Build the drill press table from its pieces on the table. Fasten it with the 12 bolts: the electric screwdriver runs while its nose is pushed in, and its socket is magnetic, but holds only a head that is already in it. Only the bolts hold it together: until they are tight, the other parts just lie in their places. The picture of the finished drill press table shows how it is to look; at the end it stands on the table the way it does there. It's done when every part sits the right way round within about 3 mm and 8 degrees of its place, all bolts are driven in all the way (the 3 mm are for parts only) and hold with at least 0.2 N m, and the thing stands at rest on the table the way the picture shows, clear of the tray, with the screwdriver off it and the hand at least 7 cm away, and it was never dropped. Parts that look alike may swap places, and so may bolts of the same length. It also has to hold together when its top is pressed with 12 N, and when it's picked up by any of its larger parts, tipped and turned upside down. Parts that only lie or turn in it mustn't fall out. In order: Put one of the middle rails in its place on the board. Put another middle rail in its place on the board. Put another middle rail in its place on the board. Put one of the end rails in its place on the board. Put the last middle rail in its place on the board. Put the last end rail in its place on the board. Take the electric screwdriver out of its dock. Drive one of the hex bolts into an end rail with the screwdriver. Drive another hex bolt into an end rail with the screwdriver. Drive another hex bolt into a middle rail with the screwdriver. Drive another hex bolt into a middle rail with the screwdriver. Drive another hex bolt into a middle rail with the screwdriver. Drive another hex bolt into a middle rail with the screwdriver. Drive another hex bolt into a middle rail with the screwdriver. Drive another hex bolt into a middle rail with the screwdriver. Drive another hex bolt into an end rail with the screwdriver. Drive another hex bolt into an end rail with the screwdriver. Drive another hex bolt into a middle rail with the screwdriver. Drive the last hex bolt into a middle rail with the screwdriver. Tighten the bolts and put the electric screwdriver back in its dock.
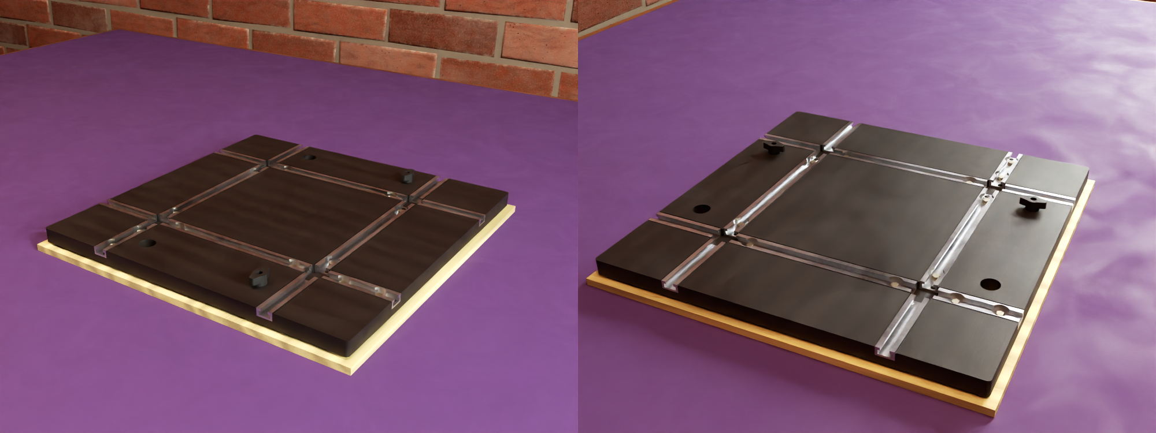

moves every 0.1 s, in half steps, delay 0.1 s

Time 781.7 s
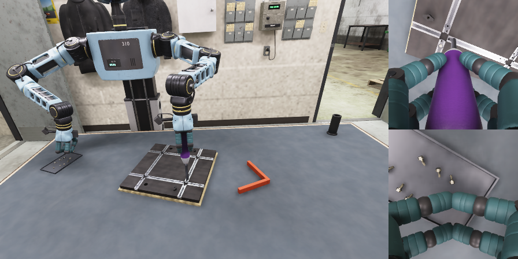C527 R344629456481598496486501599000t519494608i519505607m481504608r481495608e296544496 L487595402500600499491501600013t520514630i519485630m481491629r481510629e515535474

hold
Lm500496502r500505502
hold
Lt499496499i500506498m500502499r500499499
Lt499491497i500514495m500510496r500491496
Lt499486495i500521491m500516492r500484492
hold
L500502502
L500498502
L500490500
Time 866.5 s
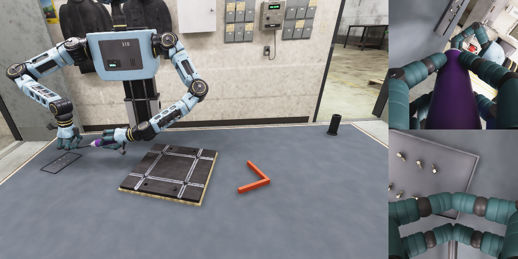C527 R348626460487599500509501600000t519494607i519505607m481505607r481495607e295543498 L391614453404526512471416453011t520512630i519486630m481492628r481508629e502570488

hold
R502498500
hold
hold
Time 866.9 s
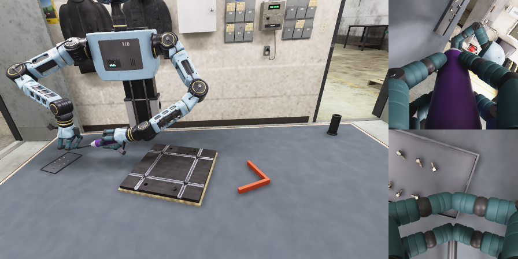C527 R348626460487599500509501600000t519494607i519505607m481505607r481495607e295544498 L391614453404526512471416453011t520512630i519486630m481492628r481508629e502570488

hold
L502498502502500500500
hold
hold
L502498502500500500500
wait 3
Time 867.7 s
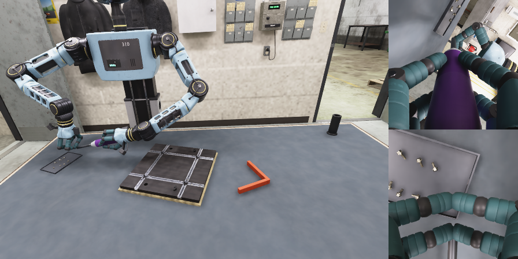C527 R348626460487599500509501600000t519494607i519505607m481505607r481495607e295544498 L391615453404526512471417453011t520512630i519486630m481492628r481508629e502570488

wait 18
Rt500504498i500494496m500493496r500507495
R502498502t500503498i500495497m500495497r500506496
Rt500503499i500496498m500496498r500505497
Rt500502499i500497498m500497498r500504497
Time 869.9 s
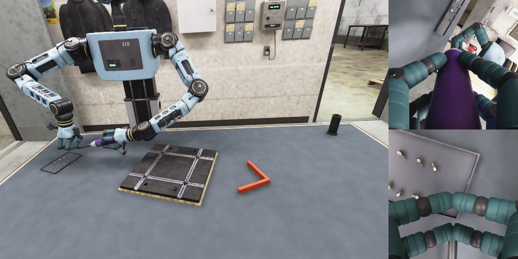C527 R348626460487599500509501600000t519494608i519505608m481505607r481495608e295544498 L391615453404526512471417453011t520512630i519486630m481492628r481508629e502570488

R500498502r500503498
R495500503i500497498m500497498
R493500505
R491502504t500502499m500498499
R489502504
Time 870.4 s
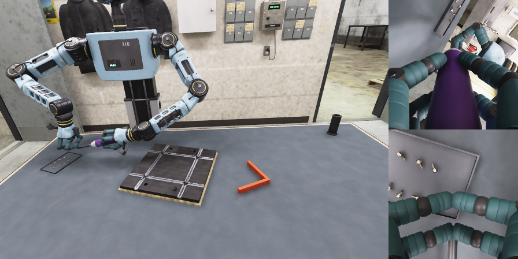C527 R347626460487599500509501600000t519494608i519505608m481505608r481495608e295543498 L391615453404526512471417453011t520512630i519486630m481492628r481508629e502570488

R485504501
R485504501i500497499r500502499
R486504499
R488504499
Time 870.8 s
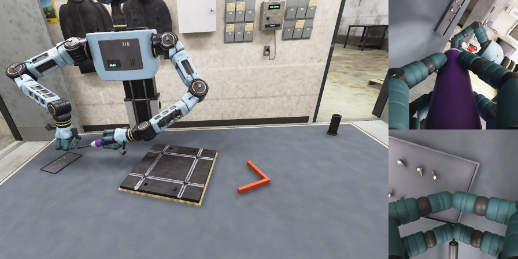C527 R345627460487599500509501600000t519493608i519506608m481505608r481495608e294543499 L391615453404526512471417453011t520512630i519486630m481492628r481508629e502570488

R490502500i500497498
R494502501
hold
hold
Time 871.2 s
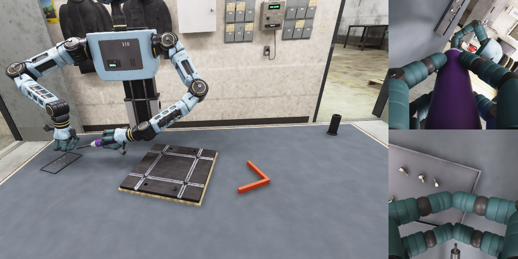C527 R343627460487599500509501600000t519493609i519506609m481505608r481495608e293542500 L391615453404526512471417453011t520512630i519486630m481492628r481508629e502570488

hold
hold
hold
hold
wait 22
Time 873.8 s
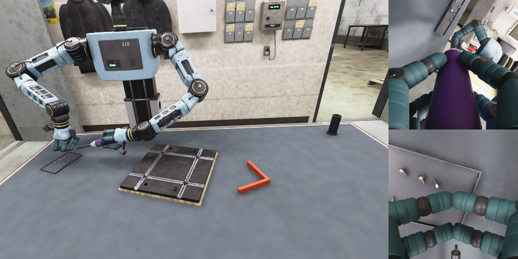C527 R343628460487599500509501600000t519493609i519506609m481505608r481495608e293542500 L391615453404526512471417453011t520512630i519486630m481492628r481508629e502570488

hold
hold
R502498502500498500500t500502499i500498498m500498499 L504496501498500500500
R502498500500494500500t500500499i500500499m500501499r500499499 L515490499495502497500
R501496496498488500500t500497500i500504500m500504500r500496500 L529482498487502493500
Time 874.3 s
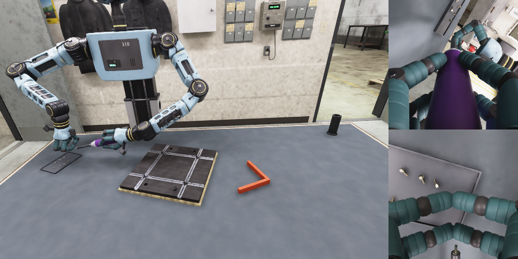C527 R343628460487599500508501600000t519493609i519506608m481505608r481495608e293542500 L391614453404526512471417453011t520512630i519486630m481492628r481508629e502570488

R502496492498478500500t500496501i500505501m500505501r500495501 L546470493480506490500
R502494488498470500500 L566462489471508484500
R503494484498462500500m500503501r500497501 L584452487464514478500
R504492482498456500500t500499500i500501500 L599444488458518475500
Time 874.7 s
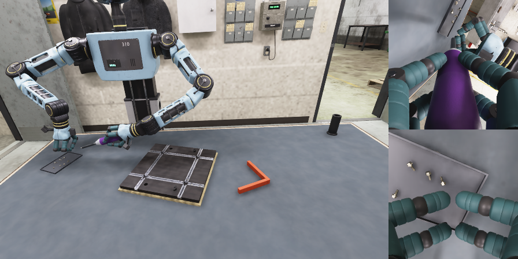C527 R343627458487599498495501600004t519490609i519510609m481510609r481490609e293542500 L399610452407535511464414465011t520512630i519486630m481492628r481508629e508565487

R504492480498450500500 L607438488455522472500
R505492478498448500500 L609436488453524470500
R505492478498448500500 L611436488452528467500
R503494478498450500500 L613438487452530467500
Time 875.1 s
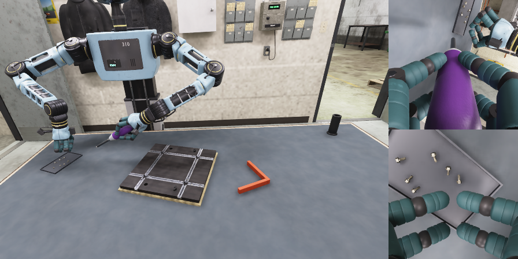C527 R343626454489599494468502595006t519489609i519511609m481511609r481489609e294541499 L417601449415552510447416492011t520512630i519486630m481492628r481508629e521551488

R503496478498450502500 L615440485452534465500e545424528
R505498478498448502500 L614444485454538464500
R504500480495448503500 L612446485456542464500
R504500480495448503500 L610450484457544462500
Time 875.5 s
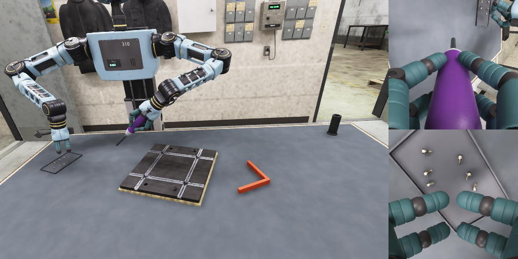C527 R344626450491599490441503581006t519489609i519511609m481511609r481489609e294541498 L436592447429570508433430526010t520512630i519486630m481492628r481508629e529538493

R503500478495450503500 L610456484459546461500
R503502478497450504500 L610462484461548461500
R501504478497450504500 L609468486465550460500
R500506480497452504500 L607472488469552461500
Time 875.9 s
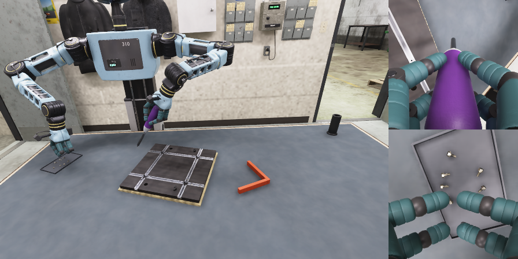C527 R344626446492599486420503560006t519489609i519511609m481511609r481489609e294541497 L454585444448585506432455557010t520512630i519486630m481492628r481508629e533531498

R499510484495458505500 L607476488472554459500
R501514486495466503500 L605480487474554460500
R502520490497476504500 L603486487478556459500
R499524494498484502500 L597492488482554459500
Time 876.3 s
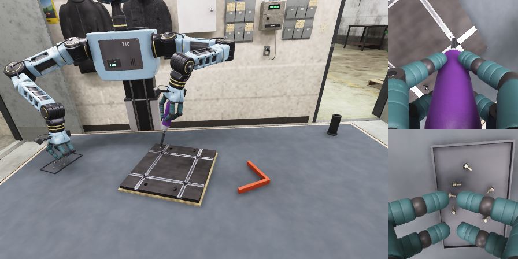C527 R344628443494598482408502540006t519489609i519511609m481511609r481489609e295541496 L472582442470595503446481582010t520512630i519486630m481492628r481508629e535527501

R500526498 L588500488486552460500
R498524502 L578506490489546465500
R500516502500498500500 L563516493492538472500
R500510502 L546522495496528479500
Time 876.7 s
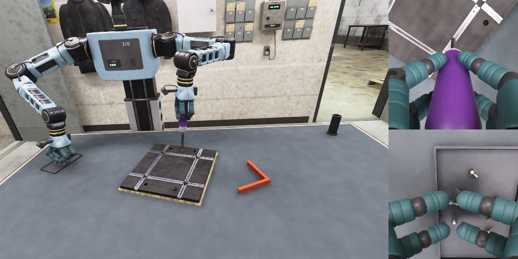C527 R344632442494598481406501535006t519489609i519511609m481511609r481489609e296543495 L487583439491600500469497595010t521512630i519486630m481492628r481508629e536526503

L529526500499518485500
L514526501500510492500
L506522501
L502514502
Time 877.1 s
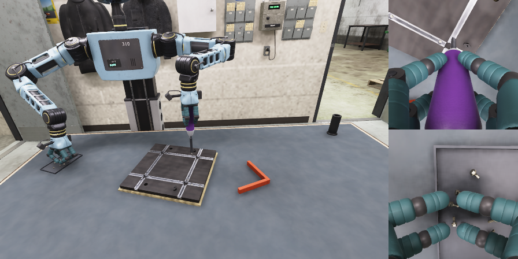C527 R344633442494598482406501535006t519489609i519511609m481511609r481489609e297543495 L492588439499600500479500598010t521512630i519486630m481492628r481508629e536527503

hold
L499500504
hold
hold
hold
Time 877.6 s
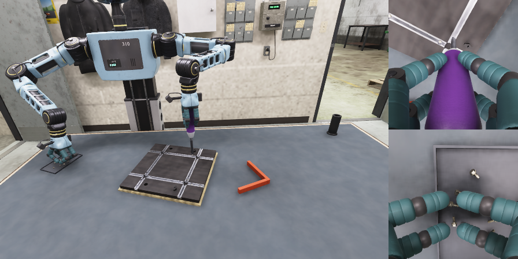C527 R344633442494598481406501535006t519489609i519511609m481511609r481489609e297543495 L492590439499600500479500598010t521512630i519486630m481492628r481508629e536527503

hold
hold
hold
hold
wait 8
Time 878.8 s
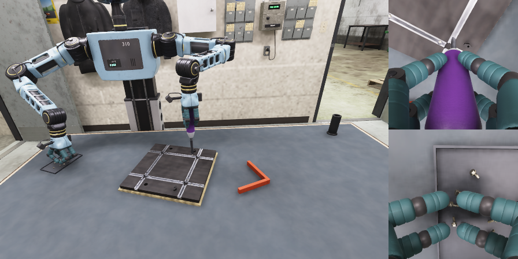C527 R344633442494598481406501535006t519489609i519511609m481511609r481489609e297543495 L492590439499600500479500598010t521512630i519486630m481492628r481508629e536527503

hold
hold
hold
hold
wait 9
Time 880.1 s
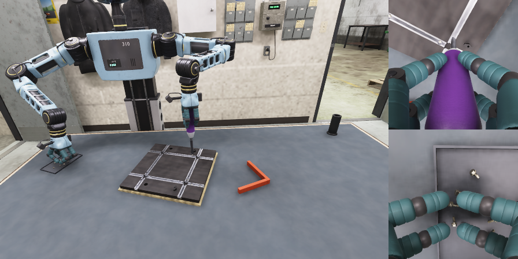C527 R344633442494598481406501535006t519489609i519511609m481511609r481489609e297543495 L492590439499600500479500598010t521512630i519486630m481492628r481508629e536527503

hold
hold
hold
hold
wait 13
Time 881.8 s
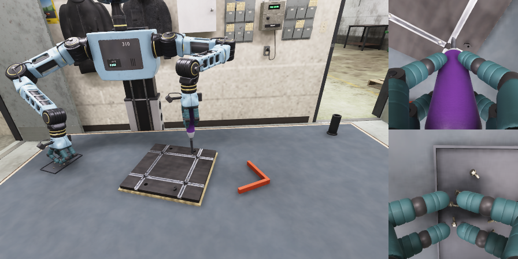C527 R344633442494598481406501535006t519489609i519511609m481511609r481489609e297543495 L492590439499600500479500598010t521512630i519486630m481492628r481508629e536527503

hold
hold
hold
hold
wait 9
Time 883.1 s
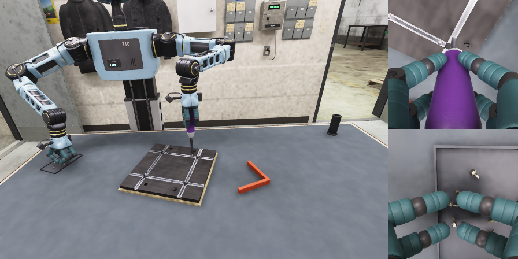C527 R344633442494598481406501535006t519489609i519511609m481511609r481489609e297543495 L492590439499600500479500598010t521512630i519486630m481492628r481508629e536527503

hold
hold
hold
hold
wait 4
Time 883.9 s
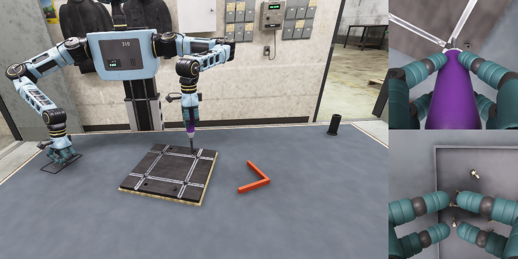C527 R344633442494598481406501535006t519489609i519511609m481511609r481489609e297543495 L492590439499600500479500598010t521512630i519486630m481492628r481508629e536527503

hold
hold
hold
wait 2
R498502498500494500500 L498500502
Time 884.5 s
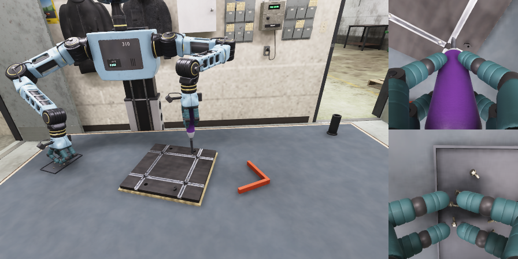C527 R344633442494598481406501535006t519489609i519511609m481511609r481489609e297543495 L492590439499600500479500598010t521512630i519486630m481492628r481508629e536527503

R499504494500488500500 L498504500
R499506494498488500500 L498506500
R498508498498492500500e502496492 L500506500
R500508502 Le499498496
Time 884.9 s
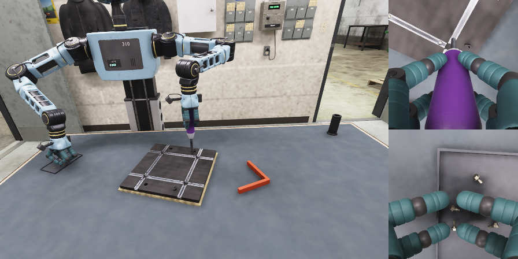C527 R344634441495598481405501530006t519489609i519511609m481511609r481489609e297543494 L492591438499600500479500598010t521512630i519486630m481492628r481508629e535527502

R500510502500498500500 L500502502
L500500502
R500506502 L499502504
Rt500502498i500497498m500497498r500503498 L500500502
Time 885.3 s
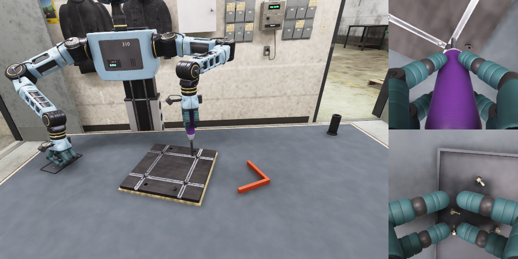C527 R344636441495598481404501529006t519489609i519511609m481511609r481489609e297543493 L492592438499600500479500598010t521512630i519486630m481492628r481508629e535527502

L500500502
Rt500502499i500497498m500497498r500504498 L500500502
Ri500498499m500498499 L500502502
Rt500501500i500498499 L500502502
